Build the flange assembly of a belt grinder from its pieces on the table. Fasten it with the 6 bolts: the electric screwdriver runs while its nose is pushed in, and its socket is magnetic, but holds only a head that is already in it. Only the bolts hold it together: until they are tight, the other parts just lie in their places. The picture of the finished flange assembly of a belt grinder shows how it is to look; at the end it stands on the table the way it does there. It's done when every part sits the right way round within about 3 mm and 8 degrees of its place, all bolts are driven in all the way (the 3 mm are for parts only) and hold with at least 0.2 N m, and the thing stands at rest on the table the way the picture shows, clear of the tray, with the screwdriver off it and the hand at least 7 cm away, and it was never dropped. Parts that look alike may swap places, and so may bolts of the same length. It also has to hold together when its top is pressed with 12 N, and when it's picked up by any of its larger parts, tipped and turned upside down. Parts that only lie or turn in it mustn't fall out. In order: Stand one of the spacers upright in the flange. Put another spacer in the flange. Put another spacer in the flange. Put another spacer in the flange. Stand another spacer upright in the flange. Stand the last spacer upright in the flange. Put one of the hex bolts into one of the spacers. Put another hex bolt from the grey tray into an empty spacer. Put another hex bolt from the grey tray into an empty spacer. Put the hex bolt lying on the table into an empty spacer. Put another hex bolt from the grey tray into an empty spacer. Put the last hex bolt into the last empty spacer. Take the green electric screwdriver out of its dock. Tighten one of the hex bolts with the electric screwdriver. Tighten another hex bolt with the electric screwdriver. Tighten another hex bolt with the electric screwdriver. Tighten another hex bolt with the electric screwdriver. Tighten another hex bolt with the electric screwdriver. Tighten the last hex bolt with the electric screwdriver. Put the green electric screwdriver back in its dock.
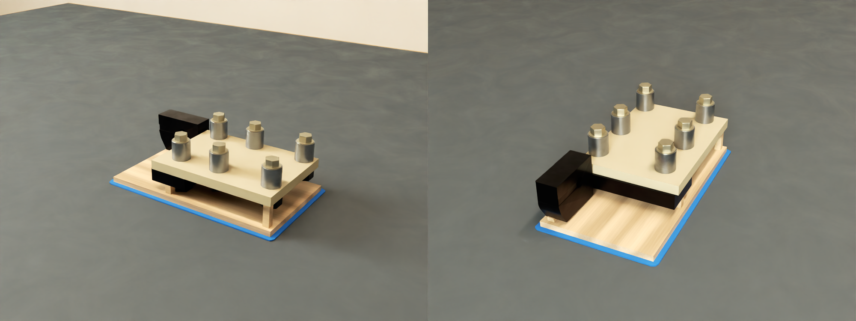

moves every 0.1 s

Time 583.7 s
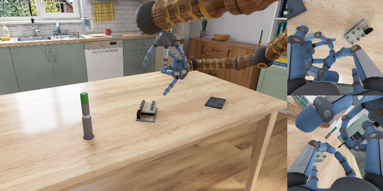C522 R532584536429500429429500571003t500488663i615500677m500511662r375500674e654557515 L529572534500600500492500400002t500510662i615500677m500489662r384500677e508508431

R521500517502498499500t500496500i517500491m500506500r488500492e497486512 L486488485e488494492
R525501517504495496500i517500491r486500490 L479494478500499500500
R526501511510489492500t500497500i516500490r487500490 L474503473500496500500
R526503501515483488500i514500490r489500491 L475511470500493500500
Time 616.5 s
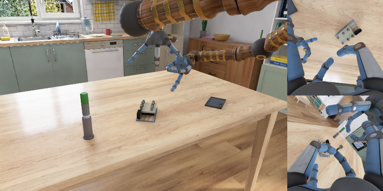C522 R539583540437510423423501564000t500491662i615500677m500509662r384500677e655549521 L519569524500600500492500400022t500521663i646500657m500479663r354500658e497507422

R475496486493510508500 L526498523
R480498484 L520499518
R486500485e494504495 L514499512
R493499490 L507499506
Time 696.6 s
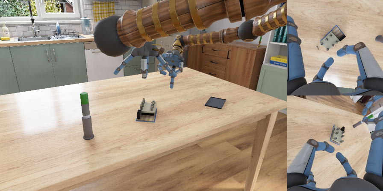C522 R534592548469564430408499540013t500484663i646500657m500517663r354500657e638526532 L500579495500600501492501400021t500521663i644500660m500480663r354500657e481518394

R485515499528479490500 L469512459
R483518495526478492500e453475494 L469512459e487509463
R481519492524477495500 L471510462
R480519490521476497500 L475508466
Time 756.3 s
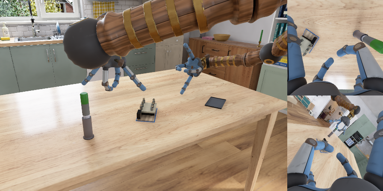C522 R556585550429501429429500571020t500481662i646500657m500520663r354500658e665553519 L463584469501600501476501403022t500521663i644500659m499479663r356500660e471519365

L466482467499490500500e493491478
L466481467499490500500
L467481467499490500500
L469482469499490500500e496490481
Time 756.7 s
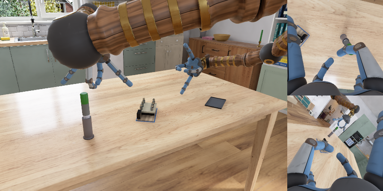C522 R556585550429501429429500571020t500481662i646500657m500520663r354500658e665553519 L449576455501600500491501400022t500521663i644500659m499479663r356500660e469516354

L473484473499492501500
L478487478499494501500
L485491484499495500500
L492494491500497500500
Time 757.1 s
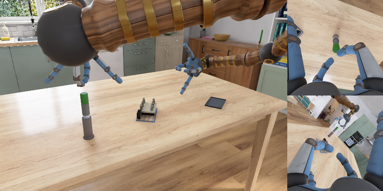C522 R556585550429501429429500571020t500481662i646500657m500520663r354500658e665553519 L440571447501600500500500400022t500521663i644500659m499479663r356500660e468513347

L497497496
hold
L501499499
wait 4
Lt500508506i499500501m501492506r500500499
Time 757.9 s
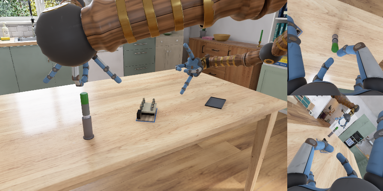C522 R556585550429501429429500571020t500481662i646500657m500520663r354500658e665553519 L440570446500600500501500400022t500521663i644500659m500479663r356500660e468513346

Lt500528516i489500509m501471516r510500508
Lt500556520i476500515m500436520r518500512
Lt500568513i470500517m500430513r523500514
Lt500554503i476500512m500437501r517500509
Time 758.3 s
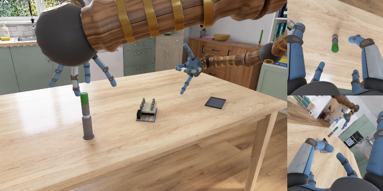C522 R556585550429501429429500571020t500481662i646500657m500520663r354500658e665553519 L440570446500600500501500400148t500583684i619500675m500416684r381500677e468513346

Lt500538495i486500505m500464494r508500503
Li494500502m500483495r500500498
hold
hold
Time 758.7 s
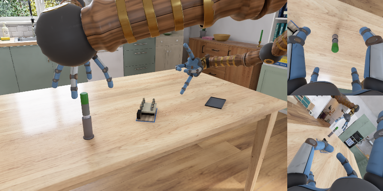C522 R556585550429501429429500571020t500481662i646500657m500520663r354500658e665553519 L440570446500600500501500400195t500610679i610500679m500391679r387500679e468513346

Lr502500499
hold
Lr504500501
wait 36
L501502499t500495500i495500500m500505500r505500500
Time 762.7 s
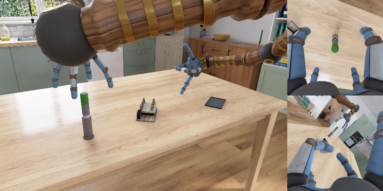C522 R556585550429501429429500571020t500481662i646500657m500520663r354500658e665553519 L440571446500600500501500400195t500610679i610500679m500391679r390500679e468513346

L501508500t500489500i489500500m500511500r510500500
L501515500t500488500i488500500m500512500r512500500
L500522500t500490500i488500500m500512500r511500500e502508505
L500525500t500493500i488500500m500512500r511500500
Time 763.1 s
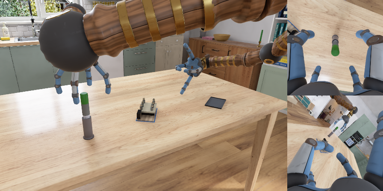C522 R556585550429501429429500571020t500481662i646500657m500520663r354500658e665553519 L439579447501600500501500400172t500596679i595500679m500405679r404500679e468515346

L501524500500500501500t500495500i488500500m500512500r512500500
L501522499t500495500i488500500m500512500r512500500
L500521498t500494500i488500500m500512500r512500500
L500521498t500492500i488500500m500512500r512500500
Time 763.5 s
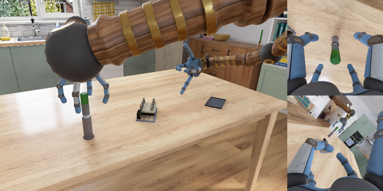C522 R556585550429501429429500571020t500481662i646500657m500520663r354500658e665553519 L439589447500600500501500400150t500589679i581500679m500420679r418500679e470520347

L500522498t500491500i488500500m500512500r512500500e503508504
L500520499t500491500i488500500m500512500r512500500
L501515499t500491500i488500500m500512500r512500500
L501511500t500491500i488500500m500512500r512500500
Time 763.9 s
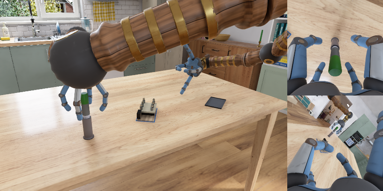C522 R556585550429501429429500571020t500481662i646500657m500520663r354500658e665553519 L439597447500600500501500400125t500578679i567500679m500434679r432500679e471524347

L500509499t500490500i488500500m500512500r512500500
L500507499t500490500i488500500m500512500r512500500
L501504499t500489500i488500500m500512500r512500500
Lt500488500i488500500m500512500r512500500
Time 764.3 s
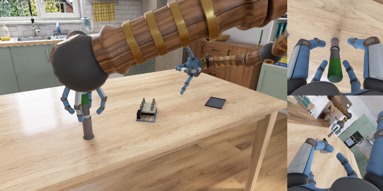C522 R556585550429501429429500571020t500481662i646500657m500520663r354500658e665553519 L439600447500600500501500400098t500565679i553500679m500447679r446500679e472526347

Lt500488500i488500500m500512500r512500500
Lt500487500i488500500m500512500r512500500
Lt500487500i487500500m500512500r513500500
Lt500487500i487500500m500512500r513500500
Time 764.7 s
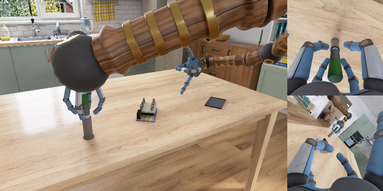C522 R556585550429501429429500571020t500481662i646500657m500520663r354500658e665553519 L439600447500600500501500400069t500549679i539500679m500461679r460500679e472526347

Lt500487500i488500500m500512500r513500500
Lt500487500i494500500m500506500r506500500
Lt500487500i495500500m500505500r505500500
Lt500498499i495500499m500504499r505500499
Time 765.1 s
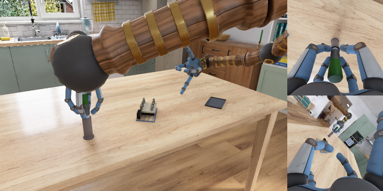C522 R556585550429501429429500571020t500481662i646500657m500520663r354500658e665553519 L439600447500600500501500400044t500533679i530500679m500470679r470500679e472526347

Lt500493496i487500494m500513494r514500494
Lt500488493i480500489m500521489r521500489
Lt500484493i476500488m500524488r524500488
Lt500488495i476500488m500521489r523500488
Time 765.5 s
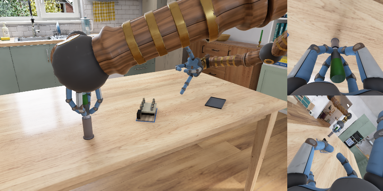C522 R556585550429501429429500571020t500481662i646500657m500520663r354500658e665553519 L439600447500600500501500400026t500526675i523501677m500480675r478501676e472526347

Lt500493497i478499489m500518491r520499490
Lt500490495i474499485m501522488r525498486
Lt500489494i473499484m501523486r526497484
Lr527497484
Lm501523486
hold
hold
Li472499483
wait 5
Lr527496484
L500494498
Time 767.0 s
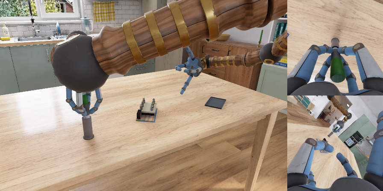C522 R556585550429501429429500571020t500481662i646500657m500520663r354500658e665553519 L439600447500600500501500400026t500526675i523501677m500480676r478502677e472526347

L500487499
L500479499
L501473499
L500466500e494483504
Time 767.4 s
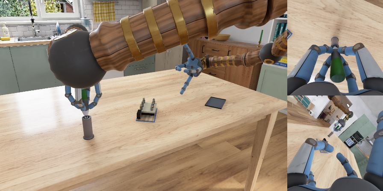C522 R556585550429501429429500571020t500481662i646500657m500520663r354500658e665553519 L439592447500600500501500400026t500526675i523501677m500481676r478502677e471523347

L501460501
L501458502
L502462500e494480506
L507471503
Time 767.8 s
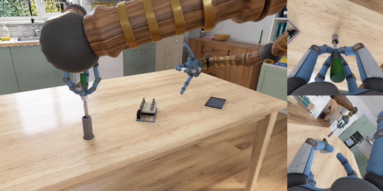C522 R556585550429501429429500571020t500481662i646500657m500520663r354500658e665553519 L439576448500600500501500400026t500526675i523501677m500481676r478502677e468515347

L516483508
L526496516
L534504523
L534517523e504511522
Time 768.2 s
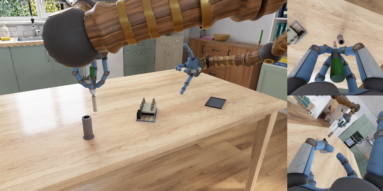C522 R556585550429501429429500571020t500481662i646500657m500520663r354500658e665552519 L449573454500600500501500400026t500526675i523501677m500481676r478502677e469515352

L530531517r527495483
L523539511m502523486
L517538509e509519512
L511531507
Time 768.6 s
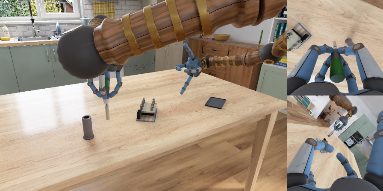C522 R556585550429501429429500571020t500481662i646500657m500520663r354500658e665553519 L460589461500600499501499400026t500526675i523501677m500480676r478501677e472523357

L508520504t500490495
L505510502
L502502500
L501499499i471497483m500523486
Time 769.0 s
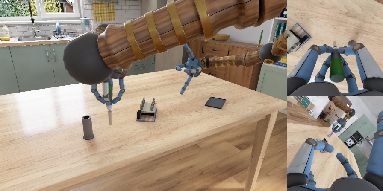C522 R556585550429501429429500571020t500481662i646500657m500520663r354500658e665553519 L462595463500600500501500400026t500526675i523502677m501481676r478501677e473526358

Li471497482m500523485
hold
hold
hold
hold
Lm500524485
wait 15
Li471497481
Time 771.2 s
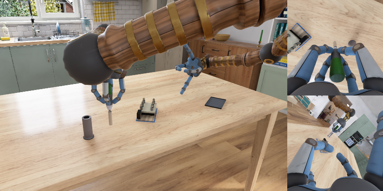C522 R556585550429501429429500571020t500481662i646500657m500520663r354500658e665553519 L462595463500600500501500400026t500526675i523501677m500480676r478501677e473526358

hold
hold
hold
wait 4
Lt500491496
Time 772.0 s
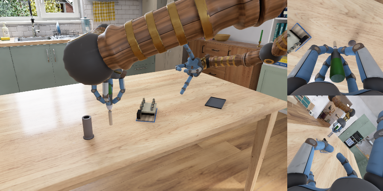C522 R556585550429501429429500571020t500481662i646500657m500520663r354500658e665553519 L462595463500600500501500400026t500526675i523501677m500480676r478501677e473526358

hold
hold
hold
hold
L501502500499500500500
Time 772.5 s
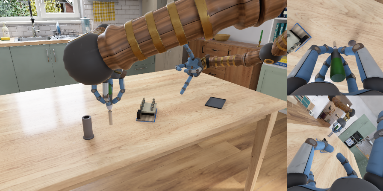C522 R556585550429501429429500571020t500481662i646500657m500520663r354500658e665553519 L462595463500600500501500400026t500526676i523501677m500480676r478501677e473526358

L501507502498500500500
L501510503498500500500
L501510502498500501500
L501508500
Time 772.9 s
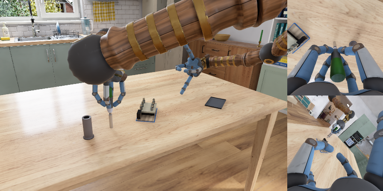C522 R556585550429501429429500571020t500481662i646500657m500520663r354500658e665553519 L462600464499600496501496400026t500526676i523501677m500480676r478501677e474527362

L501506499t500492496i473497484m501522487r524496486
L501503499t500496498i487499494m500510495r512498494
Lt500501500i500500501m500500501r500500501
Li501500500m500499500r499500500
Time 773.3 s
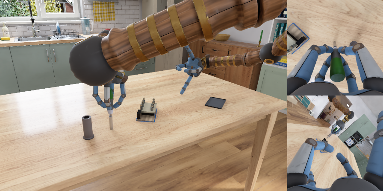C522 R556585550429501429429500571020t500481662i646500657m500520663r354500658e665552519 L462601464499600496501496400028t500527676i524501678m500479677r477501678e475528362

Lt500502500i501500500m500499500r499500500
Li501500499m500499499
Li500500499r500500499
hold
Lt500499500
L500501498501500500500t500497499
L500504496503500499500t500496500
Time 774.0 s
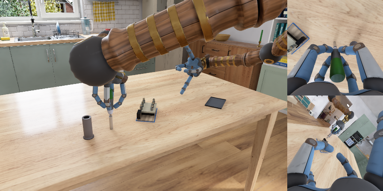C522 R556585550429501429429500571020t500481662i646500657m500520663r354500658e665552519 L462601464499600497501497400030t500527676i525501677m500478676r476501677e475528362

L500507496503500499500r500499500e501504495
L500510497t500498500
L500512498m500501499
L501512499m500502499
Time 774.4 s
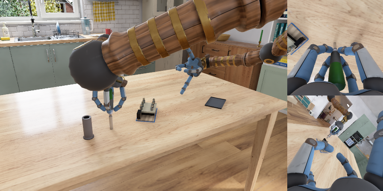C522 R556585550429501429429500571020t500481662i646500657m500520663r354500658e665552519 L462605463500600499501499400029t500525676i525501677m500477676r476501677e475530360

L501511499t500499499
L500509499
L499506498r500501500
Lt500503502i504499501m500494502r496500501
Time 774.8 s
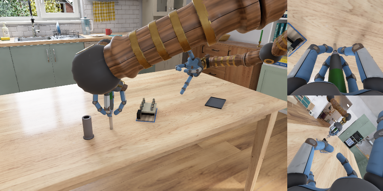C522 R556585550429501429429500571020t500481662i646500657m500520663r354500658e665552519 L462609463500600499500499400026t500524675i525501677m500479675r476501677e476532360

Lt500505503i505499501m500492502r494500501
L501501499t500503503i499499501m500497503r500499501
Lt500500502r502499501
Lt500498501
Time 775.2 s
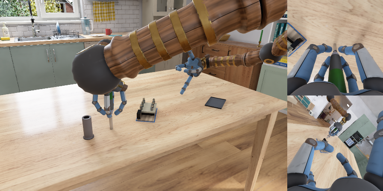C522 R556585550429501429429500571020t500481662i646500657m500520663r354500658e665552519 L462609463500600499501499400035t500528678i526500679m500473678r473500678e476532360

Lt500499500i499500499r501500499
Lt500495497i492500496m500508496r508500496
Lt500490496i485500493m500515493r515500493
Lt500488495i483500492m500517491r517500492
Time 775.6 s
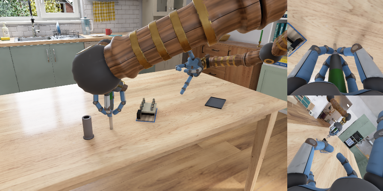C522 R556585550429501429429500571020t500481662i646500657m500520663r354500658e665552519 L462609463500600499500499400020t500521676i520500676m500481676r480500676e476532360

Lt500491496i486500493m500513493
Lt500491495i483500491m500516491r516500491
Lt500487492i477500486m500522486r522500486
Li477500485r523500486
Lt500487492i477499485
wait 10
L500499498
L500496499
L500491499
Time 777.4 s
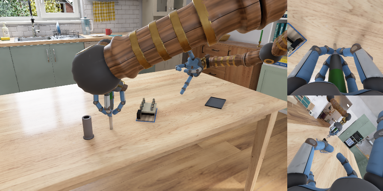C522 R556585550429501429429500571020t500481662i646500657m500520663r354500658e665552519 L462609463500600499500499400018t500520676i519500676m500482675r481500676e476532360

L500486498
L501481499
L504475505e495488508
L509472513
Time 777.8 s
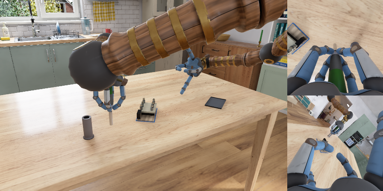C522 R556585550429501429429500571020t500481662i646500657m500520663r354500658e665553519 L463602464500600500501500400018t500520676i519500676m500482675r481500676e475529360

L515474523
L521479533e503488536
L525487540r523499485
L527492544
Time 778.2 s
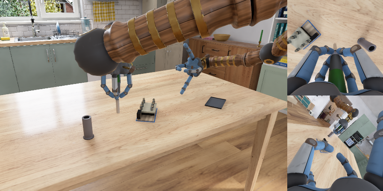C522 R556585550429501429429500571020t500481662i646500657m500520663r354500658e665553519 L471593478500600499501499400018t500520676i519500676m500482675r481500676e475524374

L528494544e513493547
Re495496503 L528493543
L527492543
L527491544
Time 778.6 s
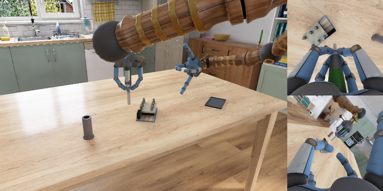C522 R556585550429501429429500571020t500481662i646500657m500520663r354500658e665552519 L483591498500600499501499400018t500520676i519500676m500482675r481500676e482521394

L527492544e524490546
L527493542
L524494536
L520495528
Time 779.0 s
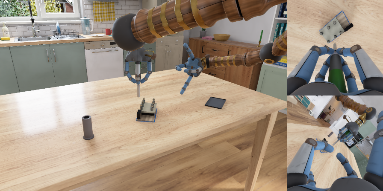C522 R556585550429501429429500571020t500481662i646500657m500520663r354500658e666552519 L494589517500600498501498400018t500520676i519500676m500482675r481500676e492517413

L513495519m500521487e515493521
Re493498502 L508496511
L503497504
hold
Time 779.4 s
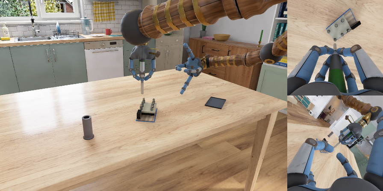C522 R556584550429501429429500571020t500481662i646500657m500520663r354500658e666552519 L498588523500600499501499400018t500520676i519500676m500482675r481500676e497514419

L500499498501500500500
hold
Li477498485
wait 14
Lr523498485
hold
hold
Li476499485r523499485
hold
hold
hold
hold
hold
hold
hold
hold
hold
hold
Lt500488493
hold
hold
hold
Li476498484
hold
hold
hold
hold
hold
Lr523498485
hold
hold
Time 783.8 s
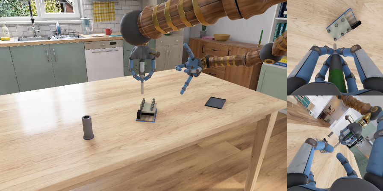C522 R556585550429501429429500571020t500481662i646500657m500520663r354500658e666552519 L498588523500600500501500400018t500520676i518500676m500482675r481500676e496514418

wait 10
L502499497
L505503494499500500500
L507507492
L506509493499500500500
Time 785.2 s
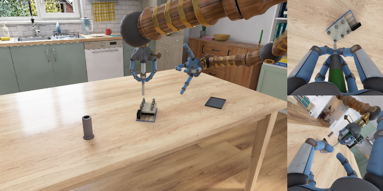C522 R556585550429501429429500571020t500481662i646500657m500520663r354500658e666552519 L500590522500600499501499400018t500520676i518500676m500482675r481500676e496516418

L503507495499500500500
hold
hold
L500498498
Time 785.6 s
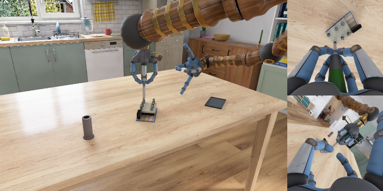C522 R556585550429501429429500571020t500481662i646500657m500520663r354500658e666552519 L501592521500600498501498400018t500520676i518500676m500482675r481500676e497517417

hold
hold
hold
hold
hold
hold
hold
hold
hold
hold
hold
hold
hold
Lm500520487r524498484
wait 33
L501500498500500501500i475497483
L500504498
L500507498t500489494m500520488
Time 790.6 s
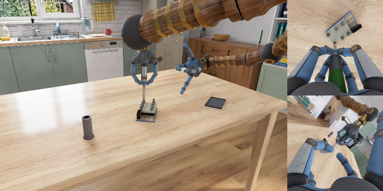C522 R556585550429501429429500571020t500481662i646500657m500520663r354500658e666552519 L500594521499600498501498400018t500520676i518500676m500482675r481500675e497518417

L500507498
L500509498
hold
hold
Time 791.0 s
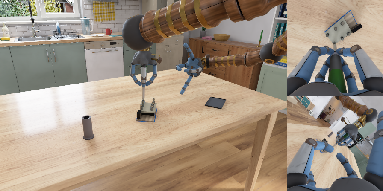C522 R556585550429501429429500571020t500481662i646500657m500520663r354500658e665552519 L500595521499600498501498400018t500519676i518499675m500482676r481499675e497518418

Li476498484
L501504498
L501504498
L501505498
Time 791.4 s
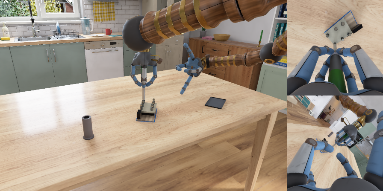C522 R556585550429501429429500571020t500481662i646500657m500520663r354500658e665552519 L500596521499600497501497400018t500519676i518500675m500482676r481500675e498519418

L501506498
hold
hold
hold
